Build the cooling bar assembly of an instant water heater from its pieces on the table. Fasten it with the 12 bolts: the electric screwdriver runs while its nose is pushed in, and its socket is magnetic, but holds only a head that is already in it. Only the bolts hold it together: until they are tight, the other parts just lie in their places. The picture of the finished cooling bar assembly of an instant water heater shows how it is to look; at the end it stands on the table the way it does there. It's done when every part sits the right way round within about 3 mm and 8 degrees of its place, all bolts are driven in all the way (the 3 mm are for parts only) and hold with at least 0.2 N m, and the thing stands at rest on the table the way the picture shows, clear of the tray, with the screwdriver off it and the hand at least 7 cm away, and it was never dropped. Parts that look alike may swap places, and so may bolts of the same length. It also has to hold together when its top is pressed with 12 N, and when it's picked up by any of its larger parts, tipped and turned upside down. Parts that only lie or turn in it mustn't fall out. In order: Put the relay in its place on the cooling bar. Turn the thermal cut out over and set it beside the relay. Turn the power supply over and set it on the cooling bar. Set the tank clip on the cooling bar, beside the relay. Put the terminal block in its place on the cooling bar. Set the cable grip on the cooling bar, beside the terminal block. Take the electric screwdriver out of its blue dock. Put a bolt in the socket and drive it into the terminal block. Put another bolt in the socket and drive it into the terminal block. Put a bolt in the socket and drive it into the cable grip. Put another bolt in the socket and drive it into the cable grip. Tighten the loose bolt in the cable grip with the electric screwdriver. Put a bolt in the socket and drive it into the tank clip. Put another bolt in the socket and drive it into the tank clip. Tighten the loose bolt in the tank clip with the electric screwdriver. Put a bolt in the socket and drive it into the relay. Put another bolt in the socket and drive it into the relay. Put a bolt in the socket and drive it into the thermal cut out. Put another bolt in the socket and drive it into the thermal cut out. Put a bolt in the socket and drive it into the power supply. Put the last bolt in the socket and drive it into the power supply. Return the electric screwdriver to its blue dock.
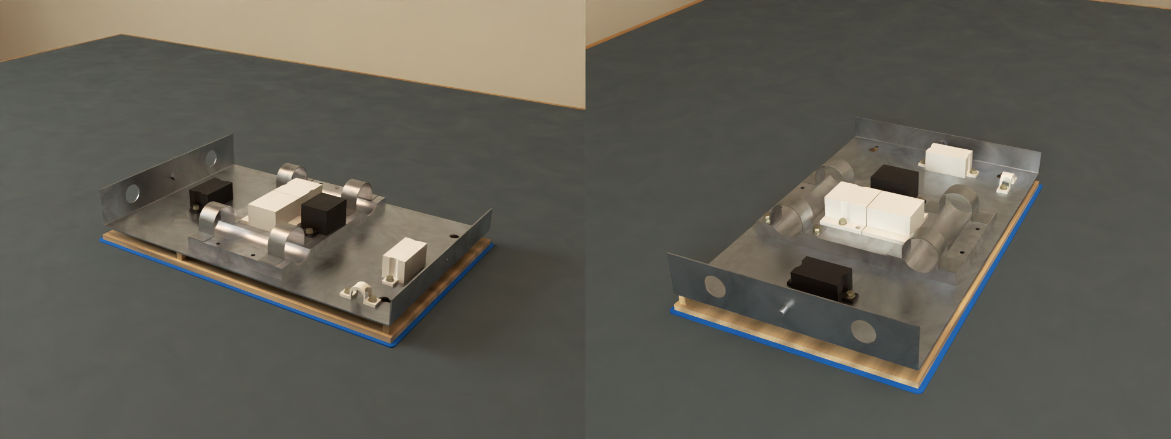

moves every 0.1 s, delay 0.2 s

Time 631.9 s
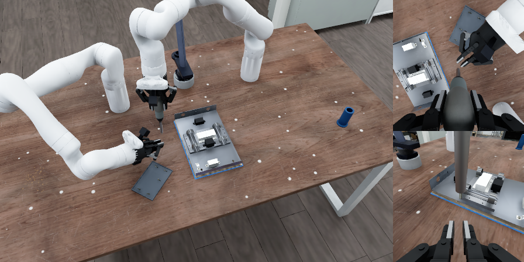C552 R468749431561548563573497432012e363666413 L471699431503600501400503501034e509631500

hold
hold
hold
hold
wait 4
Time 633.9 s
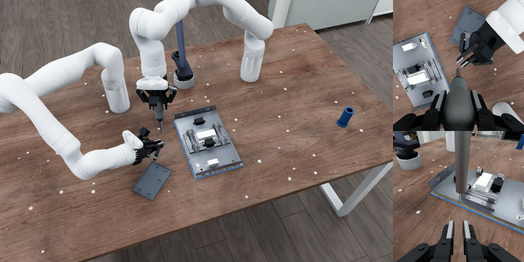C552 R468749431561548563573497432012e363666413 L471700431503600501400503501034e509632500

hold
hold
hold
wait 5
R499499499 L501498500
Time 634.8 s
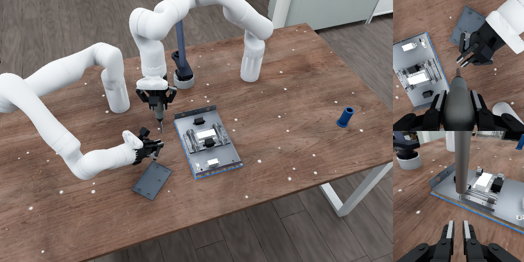C552 R468749431561548563573497432012e363666413 L471700431503600501400503501034e509632500

R498498498 L501496500
R496497496 L501494500
R495496494 L502493501
R493495492498499500500 L509494503
R494495491496498499500 L516496504
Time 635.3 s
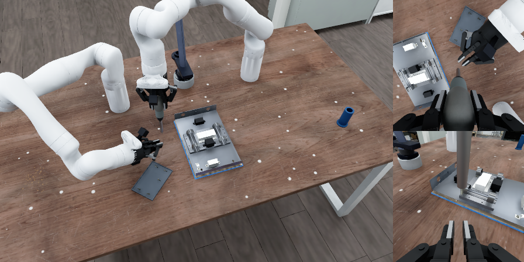C552 R467748430561548563573497432012e363666413 L471698431503600501400503501034e510631500

R495496489492497497500 L526500507
R497498489488495496497 L533507510
R500500489484493496500 L539512512
R501503489481491495500 L543515513e516477522
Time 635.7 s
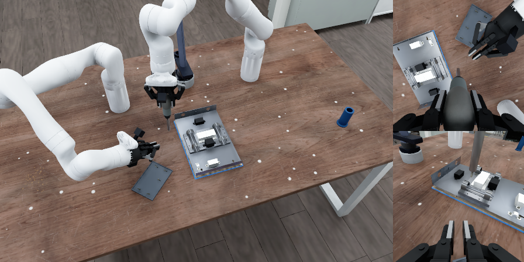C552 R465746426560553560576487436012e361663415 L482699433503600501400503502034e515623506

R502505489478489495506 L546519514
R503506488476488495500 L548522515
R504506488475486495500 L548523515
R503506487475486495500 L546522514
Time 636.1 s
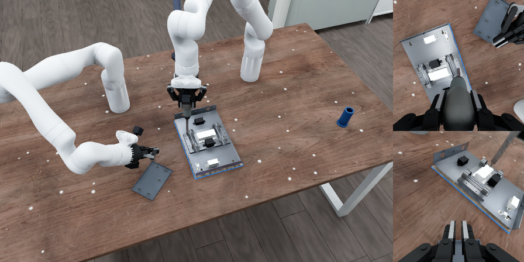C552 R465748422556564552582467452008e361660417 L498706438503600501400503502034e521615513

R502506488476485496500 L538520512
R503506488476485498500 L530518509
R504506489477484499500 L521513506
R504506489477483499500 L514508504
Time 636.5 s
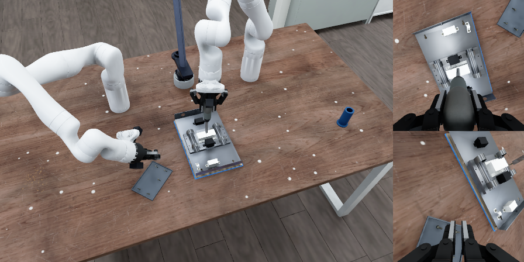C552 R465752418551577538586451486008e362655419 L516716443503600501400503502034e529609518

R503506488477482500500 L506503502
R503506489477482501500
R503507488478482502500
R502508488478482503500 L500500499
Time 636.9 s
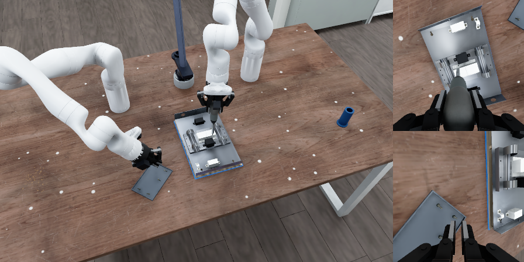C552 R466756412542588521583453530008e368647420 L521719445503600501400503502034e532608518

R503507489479481504500
R502506489479481505500
R502507490480482506500
R501506490481482506500
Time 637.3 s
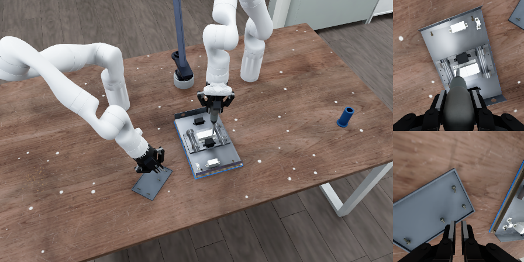C552 R466760408535593505574469560008e374641421 L521719445503600501400503502034e532608518

R501505492484485506500
R500504493488488505500
R501503495491491504500
R500502495494495503500
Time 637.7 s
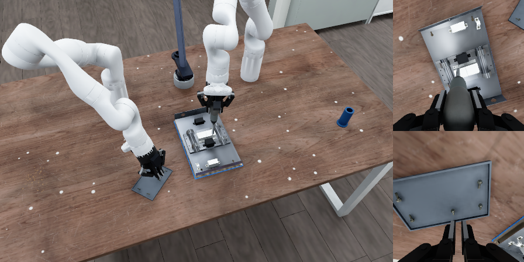C552 R466763403528595490558492581008e386632423 L521719445503600501400503502034e532608518

hold
R499500499499500501500
hold
hold
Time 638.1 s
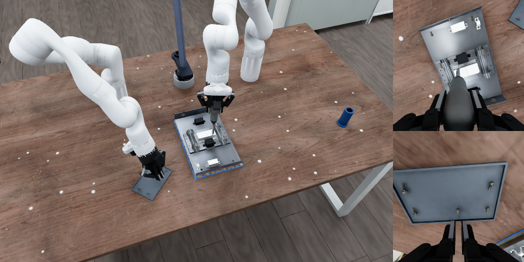C552 R466764401526595485552499585008e393629424 L521719445503600501400503502034e532608518

hold
hold
hold
hold
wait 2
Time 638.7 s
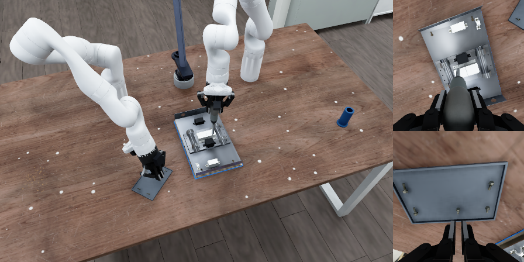C552 R466764401525595485552500585008e393629424 L521719445503600501400503502034e532608518

hold
hold
hold
hold
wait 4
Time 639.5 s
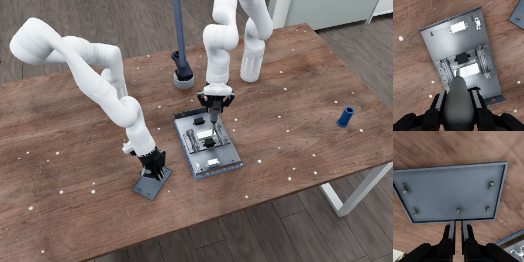C552 R466764401525595485552500585008e393629424 L521719445503600501400503502034e532608518

hold
hold
hold
hold
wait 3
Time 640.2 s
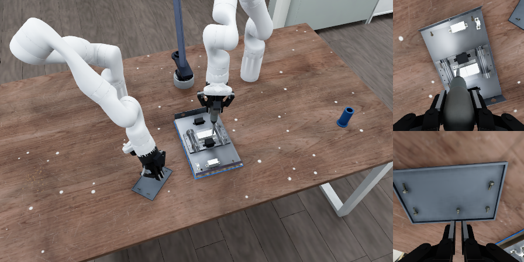C552 R466764401525595485552500585008e393629424 L521719445503600501400503502034e532608518

hold
hold
hold
hold
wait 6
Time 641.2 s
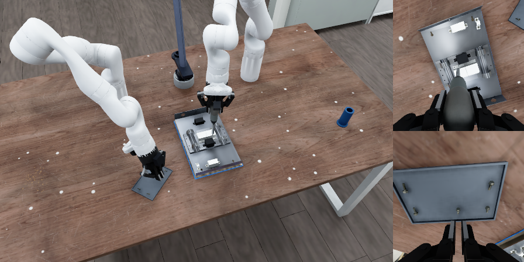C552 R466764401525595485552500585008e393629424 L521719445503600501400503502034e532608518

hold
hold
hold
hold
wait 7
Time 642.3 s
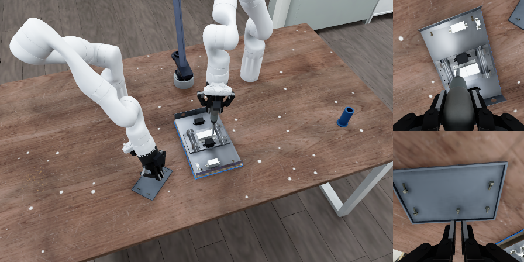C552 R466764401525595485552500585008e393629424 L521719445503600501400503502034e532608518

hold
hold
hold
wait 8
L500501499
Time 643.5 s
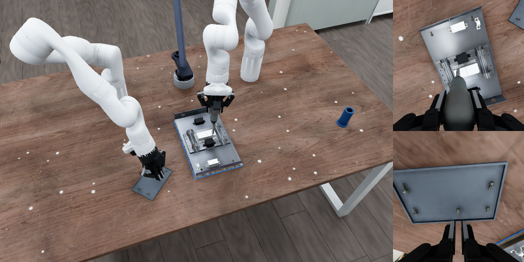C552 R466764401525595485552500585008e393629424 L521719445503600501400503502034e532608518

L500504499
L499508499e494504496
L499509498
L499508498
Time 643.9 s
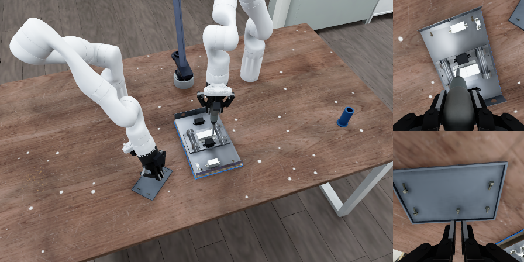C552 R466764401525595485552500585008e393629424 L521720444503600501400503502034e531608517

L500507499
L500505500
L501504500
L500503500
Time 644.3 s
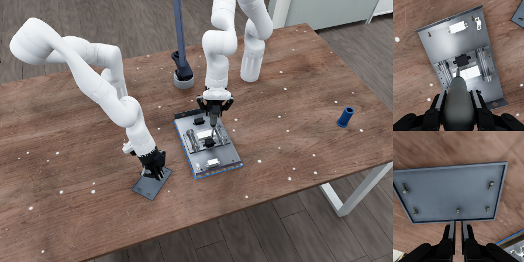C552 R466764401525595485552500585008e393629424 L521724444503600501400503502034e529610516

L500502501
L500503501
hold
hold
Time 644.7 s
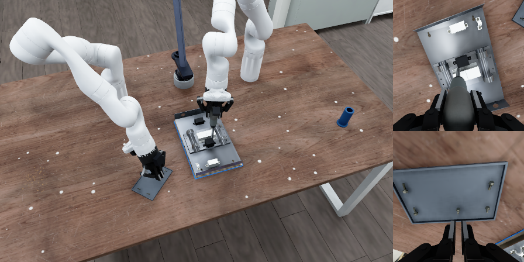C552 R466764401525595485552500585008e393629424 L521725444503600501400503502034e529610515

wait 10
L500502501
L500501500
L500500500
L500499501
hold
L499500501
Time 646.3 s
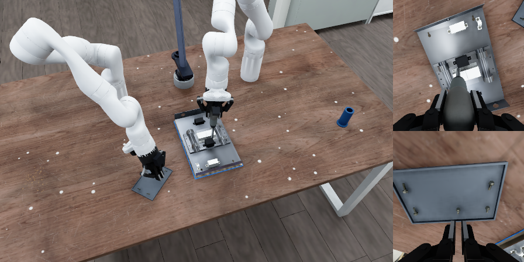C552 R466764401525595485552500585008e393629424 L521725444503600501400503502034e529610515

L499500500
L499501500
L500501500
L500501500
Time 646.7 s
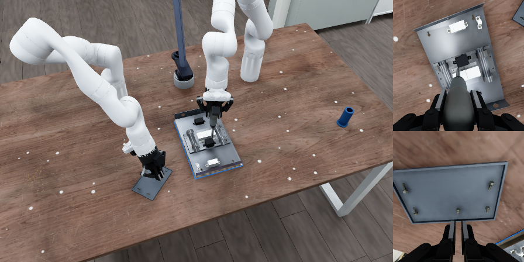C552 R466764401525595485552500585008e393629424 L521725444503600501400503502034e529610516

hold
hold
hold
hold
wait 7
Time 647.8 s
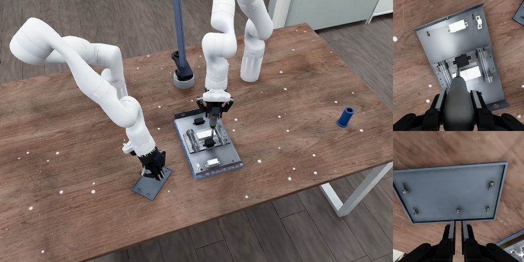C552 R466764401525595485552500585008e393629424 L521726444503600501400503502034e529610515

hold
L500500500
L501501499
hold
L501501500
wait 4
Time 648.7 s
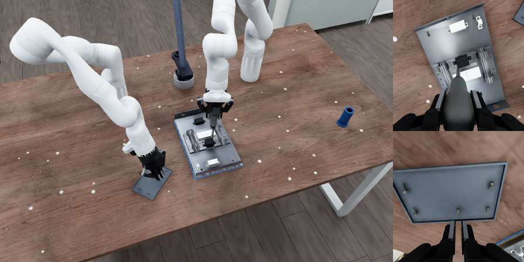C552 R466764401525595485552500585008e393629424 L521726444503600501400503502034e529610515

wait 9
L500500501
hold
L499500501
hold
hold
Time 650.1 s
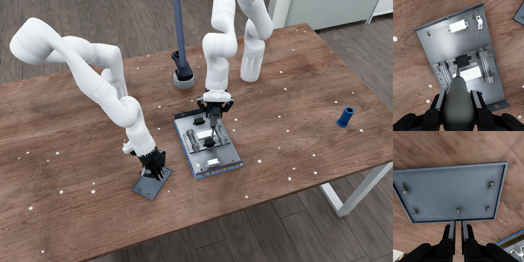C552 R466764401525595485552500585008e393629424 L521726444503600501400503502034e529610515

L501500500
hold
hold
hold
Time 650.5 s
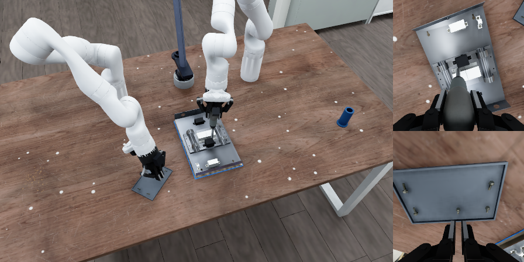C552 R466764401525595485552500585008e393629424 L521726444503600501400503502034e529610515

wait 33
R500502500 L500501500
R500504500 L499503500
R500507500500501500500 L499505500
R500508499 L500506501
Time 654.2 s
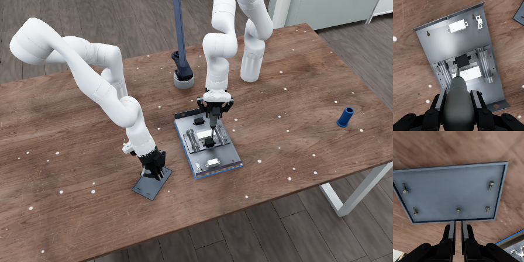C552 R466764401525595485552500585008e393629424 L521726444503600501400503502034e529610515

R500508499500501499500 L500505501
R500506500 L500505500
R500505501
R501504501
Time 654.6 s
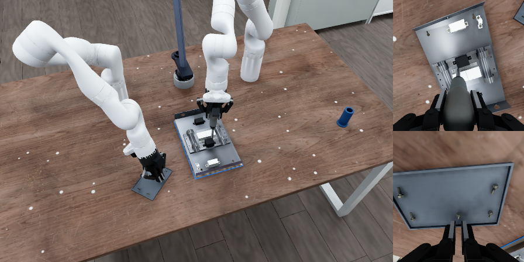C552 R466767401526595484553500585008e395630422 L521727444503600501400503502034e529610515

hold
R499502500
L500505501
hold
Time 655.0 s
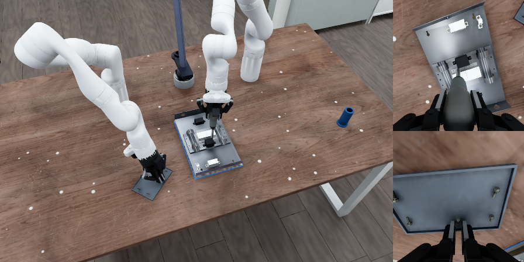C552 R466769401526595484553499585008e396631421 L521727444503600502400503502034e529610515

R500501500500500501495
hold
R500501500500500500500
hold
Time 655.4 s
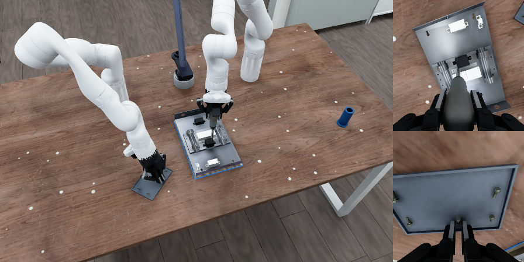C552 R466769401526595484553500585008e397631421 L521727444503600501400503502034e529610515

hold
hold
hold
hold
